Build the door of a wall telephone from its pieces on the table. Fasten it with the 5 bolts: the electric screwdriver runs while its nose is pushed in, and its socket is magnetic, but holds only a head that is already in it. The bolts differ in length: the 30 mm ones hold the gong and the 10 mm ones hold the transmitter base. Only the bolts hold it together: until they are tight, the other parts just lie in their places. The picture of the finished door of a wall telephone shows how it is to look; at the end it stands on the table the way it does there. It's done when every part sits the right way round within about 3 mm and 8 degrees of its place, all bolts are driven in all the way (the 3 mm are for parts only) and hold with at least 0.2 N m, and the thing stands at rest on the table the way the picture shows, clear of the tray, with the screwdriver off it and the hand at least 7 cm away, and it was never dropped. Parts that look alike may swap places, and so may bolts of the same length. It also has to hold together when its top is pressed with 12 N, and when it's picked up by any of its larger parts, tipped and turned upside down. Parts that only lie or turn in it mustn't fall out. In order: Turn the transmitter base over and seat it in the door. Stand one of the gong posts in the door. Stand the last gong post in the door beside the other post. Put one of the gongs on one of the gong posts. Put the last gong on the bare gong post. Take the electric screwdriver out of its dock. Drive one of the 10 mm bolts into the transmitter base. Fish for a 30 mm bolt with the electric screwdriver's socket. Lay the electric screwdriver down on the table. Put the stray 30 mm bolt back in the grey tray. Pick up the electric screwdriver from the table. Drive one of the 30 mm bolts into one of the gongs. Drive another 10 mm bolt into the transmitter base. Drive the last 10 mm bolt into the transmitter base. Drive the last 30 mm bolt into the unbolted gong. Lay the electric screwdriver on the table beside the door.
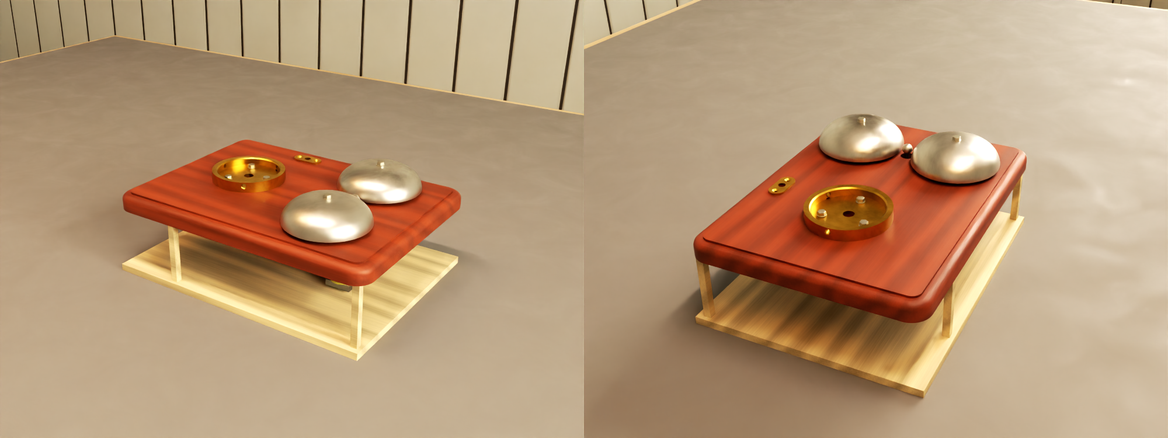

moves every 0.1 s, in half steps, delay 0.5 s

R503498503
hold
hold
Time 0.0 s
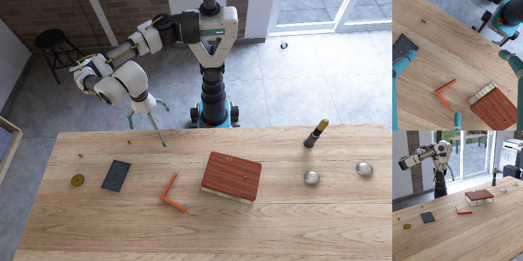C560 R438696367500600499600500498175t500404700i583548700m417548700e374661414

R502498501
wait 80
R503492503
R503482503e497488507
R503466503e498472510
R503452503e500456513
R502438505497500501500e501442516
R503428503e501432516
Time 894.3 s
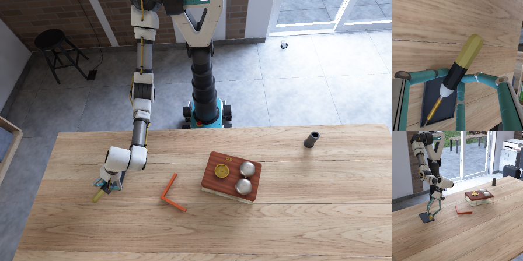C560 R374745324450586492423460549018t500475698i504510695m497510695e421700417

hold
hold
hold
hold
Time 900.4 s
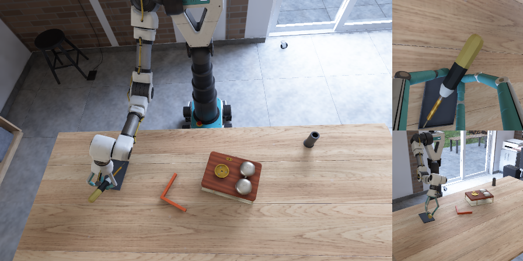C560 R372743323463591481416476548018t500476698i504510695m497510695e417704422

R593422514489508475500
R603418514486508474500
R609418517483506475500
R615422518480502476500
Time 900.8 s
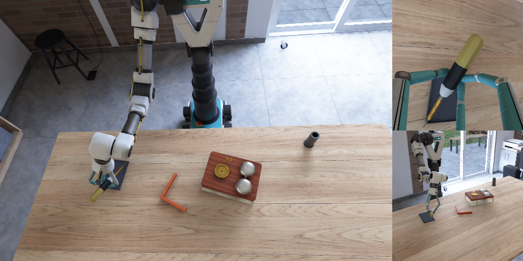C560 R375740323466592481416479549018t500476698i504510695m497510695e419703421

R619428519479498479500e566510510
R621432520475496482500
R623434519472492485500
R625440520471488487500
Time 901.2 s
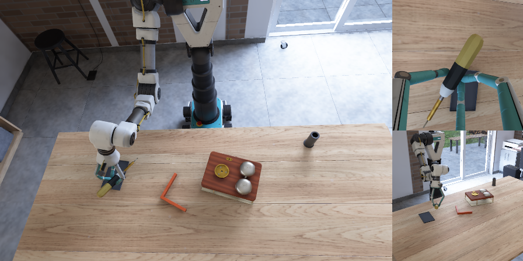C560 R390729324477594476416493554018t500476698i504510695m497510695e426703420

R628448519470482489500e563526544
R630452520467478491500
R628456519466476493500t500532489i479480487m520480487
R625458520465472495500e546530563
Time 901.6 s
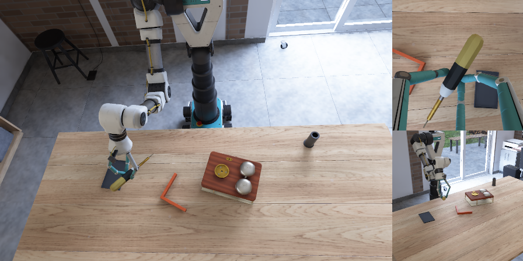C560 R412716326490592463416512553018t500476698i504510695m497510695e438705421

R620462517466468498500e525530562
R616466516465466499500e487536562
R612472516465464499500
R609478517468462498500e479532561
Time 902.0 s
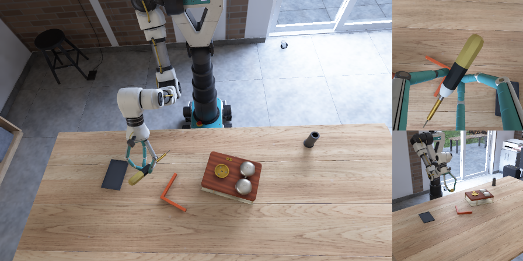C560 R433708327499585447412525541018t500476698i504511695m497510695e449709428

R604482517468460498500
R599484514468460498500
R593486514468460498500
R589488512470460499500
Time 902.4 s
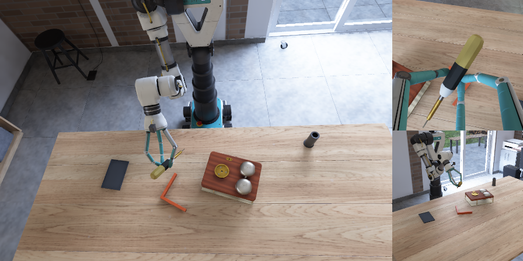C560 R451702328509574434408532523018t500476698i504511695m497510695e454714438

R585488512470460499500i480480487e465518537
R584490510470460499500
R580492508470458497500
R580496508471458496500
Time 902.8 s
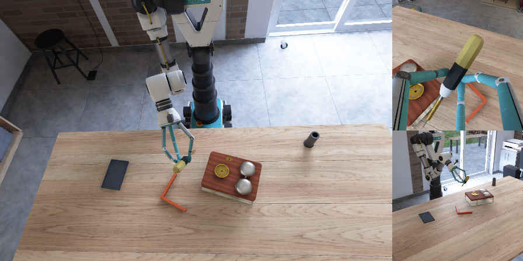C560 R471698330527559424406533493018t500476698i504511695m496510695e452719448

R577496509471458496500
R577496509469458495500
R575498508470460493500
R576502506470458493500
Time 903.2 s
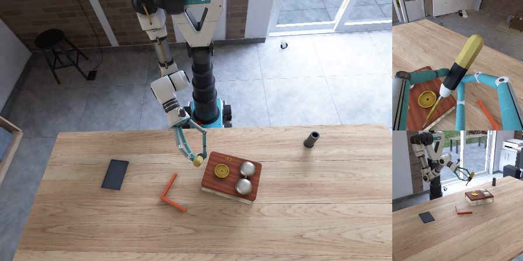C560 R486696331544547423410530467018t500476698i504511695m496510695e448722455

R575504504473458492500m521480487
R574504501473458492500
R573504503472460489500
R573508503473460488500
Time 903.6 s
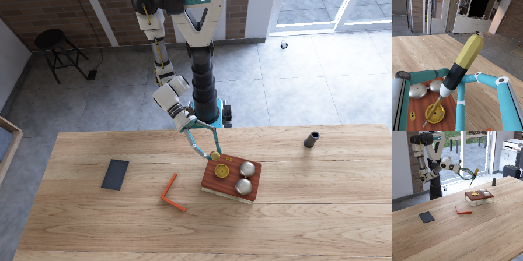C560 R500695332562533429422524443018t500476698i504511695m496510695e441723457

R573510505473460488500i480480488
R570512501475460488500
R564510500476464489500
R555508501481470489500
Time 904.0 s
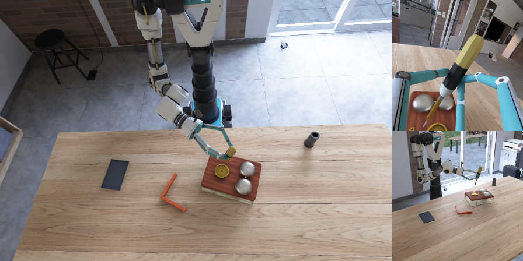C560 R513695333578520441438516423018t500476698i504511695m496510695e432722454

R543504502486476492500
R531500503489482495500
R521498503493488497500
hold
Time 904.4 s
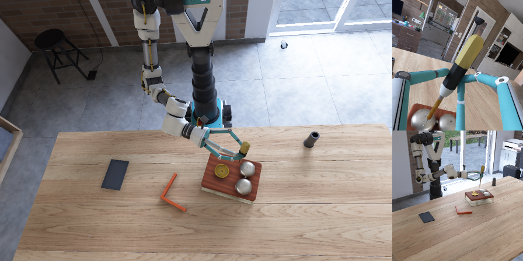C560 R525697334591507458458507410018t500476698i504510695m496510695e424719446

hold
hold
hold
hold
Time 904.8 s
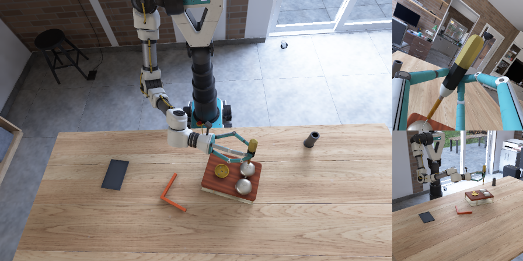C560 R532698335595500470470501405018t500476698i504510695m496510695e425716439

hold
hold
hold
hold
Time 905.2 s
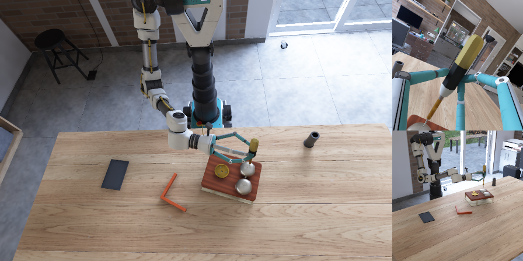C560 R533698335596499472472500404018t500476698i504510695m496510695e425715437

hold
hold
hold
hold
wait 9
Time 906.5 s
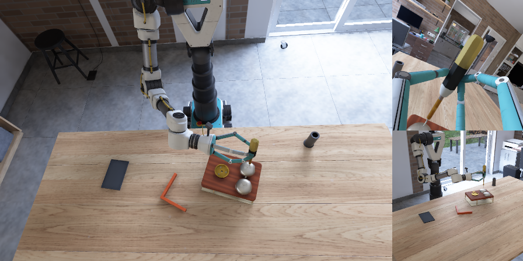C560 R533698335596499472472500404018t500476698i504510695m496510695e425715437

hold
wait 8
R504498502
R502500501501500503500
R502504501500500504500
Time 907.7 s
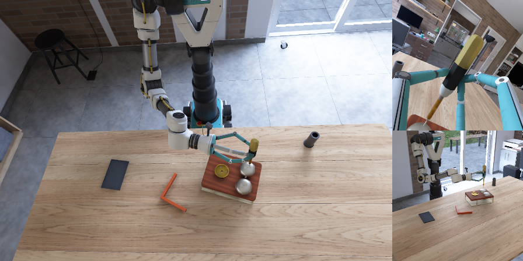C560 R533698335596499472472500404018t500476698i504510695m496510695e425715437

R502506501
R502506501500500504500
R503506499500500504500
hold
R502500501501500503500
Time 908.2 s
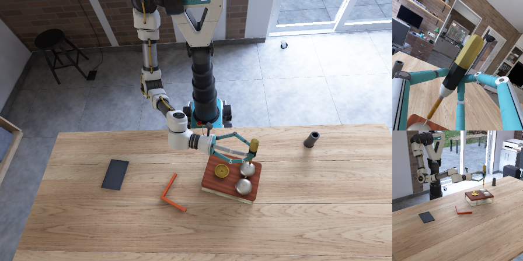C560 R533698335596499472472500404018t500476698i504510695m496510695e425715437

hold
hold
hold
hold
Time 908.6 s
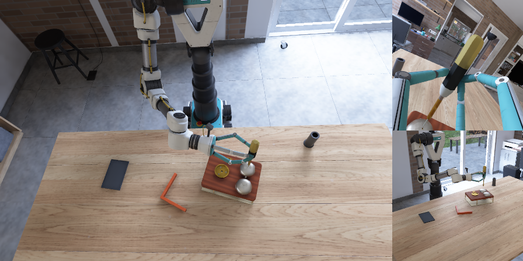C560 R533700335596502472472500404018t500476698i504510695m496510695e425715437

hold
hold
hold
hold
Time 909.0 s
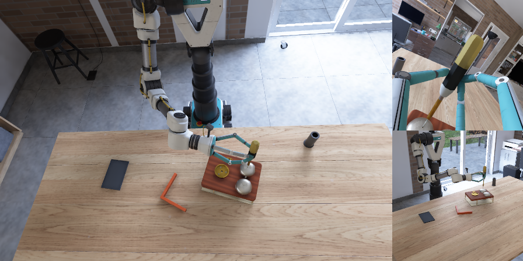C560 R533700335596503472472500404018t500476698i504510695m496510695e425715437

hold
hold
hold
hold
hold
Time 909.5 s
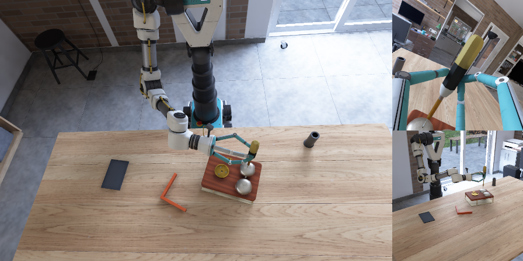C560 R533700335596503472472500404018t500476698i504510695m496510695e425715437

hold
hold
hold
hold
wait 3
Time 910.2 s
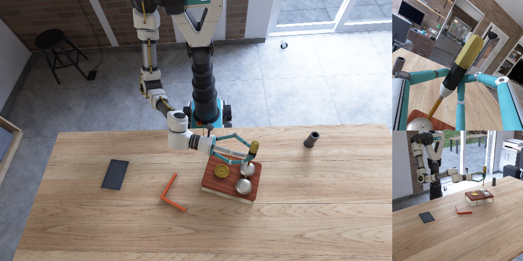C560 R533700335596503472472500404018t500476698i504510695m496510695e425715437

hold
hold
hold
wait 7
R501498503
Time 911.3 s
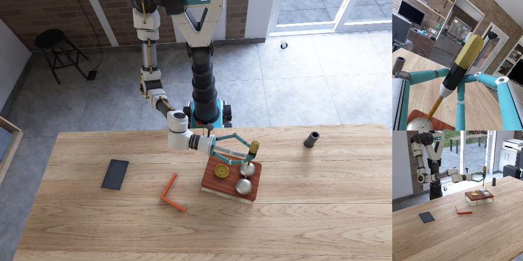C560 R533700335596503472472500404018t500476698i504510695m496510695e425715437

hold
R501500503
R501500503
R501502503
hold
R502502501
hold
R502502501
hold
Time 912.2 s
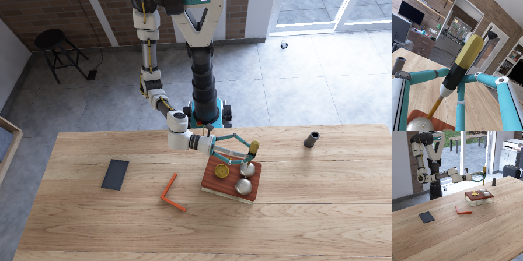C560 R533700335596503472472500404018t500476698i504510695m496510695e425715437

R504502502i480480487
R501496503
hold
R501496503
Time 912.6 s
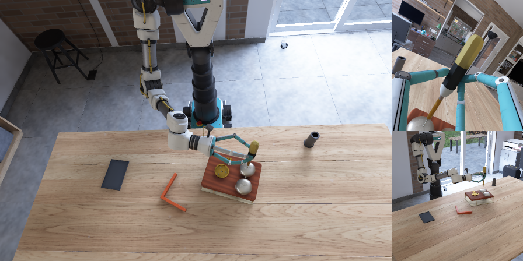C560 R533701335596503472472500404018t500476698i504510695m496510695e425715437

hold
hold
hold
hold
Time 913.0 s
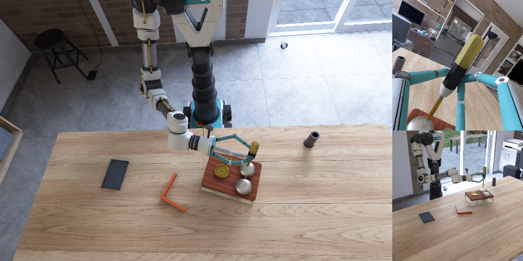C560 R533701334596503472472500404018t500476698i504510695m496510695e425715437

hold
hold
hold
hold
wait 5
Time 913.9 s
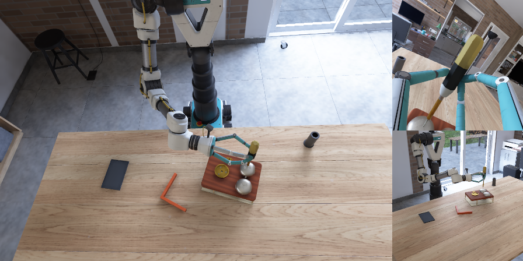C560 R533701335596503472472500404018t500476698i504510695m496510695e425715437

hold
hold
hold
hold
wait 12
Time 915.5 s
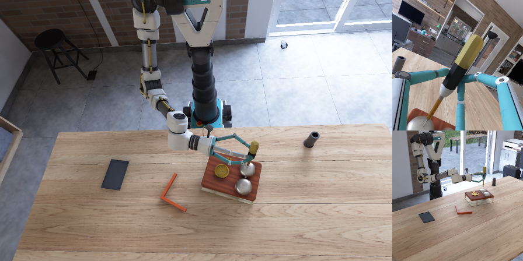C560 R533701334596503472472500404018t500476698i504510695m496510695e425715437

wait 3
R503496503
hold
R505496504
hold
hold
R503496503
hold
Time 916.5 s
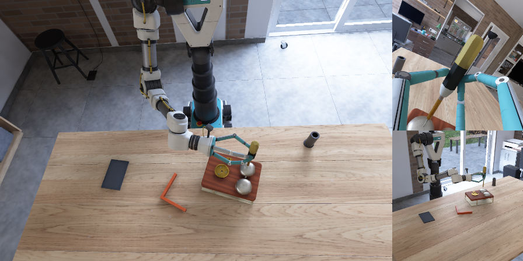C560 R533701335596503472472500404018t500476698i504510695m496510695e425715437

hold
R503498503
hold
hold
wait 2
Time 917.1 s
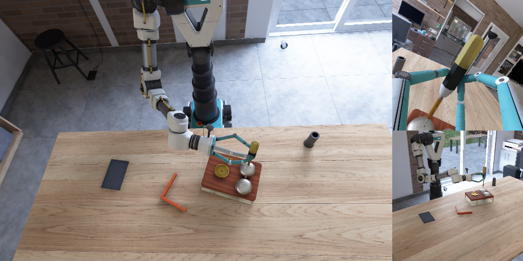C560 R533701335596503472472500404018t500476698i504510695m496510695e425715437

hold
hold
hold
hold
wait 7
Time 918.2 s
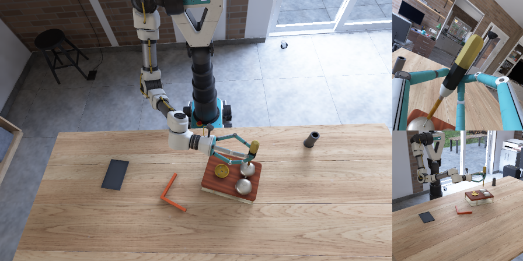C560 R533701335596503472472500404018t500476698i504510695m496510695e425715437

hold
hold
hold
hold
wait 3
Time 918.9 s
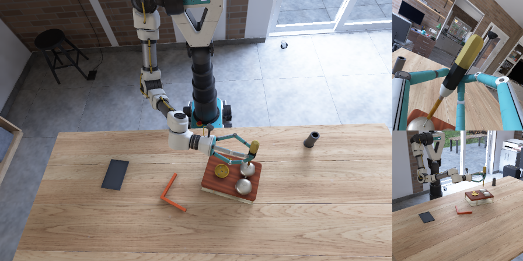C560 R533701335596503472472500404018t500476698i504510695m496510695e425715437

hold
hold
hold
hold
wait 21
